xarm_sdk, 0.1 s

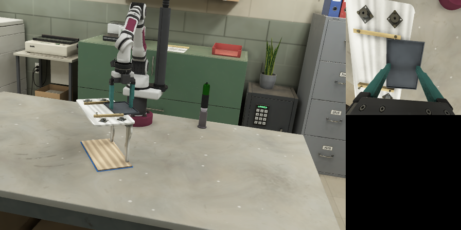R 392 41 206, -1 0 -100, -63 78 0, 71. Camera 1778 473 669, -94 -15 -32, -19 98 9
arm.set_servo_cartesian([392.5, 40.7, 205.7, 180.0, -0.4, -140.9])
arm.set_gripper_position(750)

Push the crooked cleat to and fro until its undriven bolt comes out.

arm.set_servo_cartesian([392.5, 40.6, 205.8, 180.0, -0.4, -141.0])
arm.set_gripper_position(850)
